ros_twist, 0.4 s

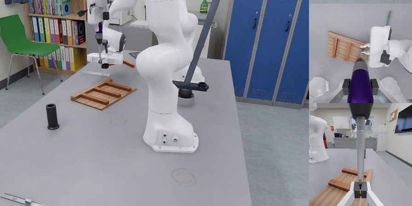R 478 -84 144, 0 100 4, 100 0 0, 2. L 478 -72 328, -1 0 -100, 0 -100 0, 35. Camera -71 1325 632, 15 -89 -44, -98 -19 5

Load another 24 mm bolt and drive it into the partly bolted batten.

right_twist: {linear: {x: 0.000, y: 0.000, z: 0.000}, angular: {x: 0.00, y: 0.00, z: 0.00}}
right_gripper: {position: 0.004}
left_twist: {linear: {x: -0.001, y: -0.009, z: -0.007}, angular: {x: 0.00, y: 0.00, z: 0.00}}
left_gripper: {position: 0.000}
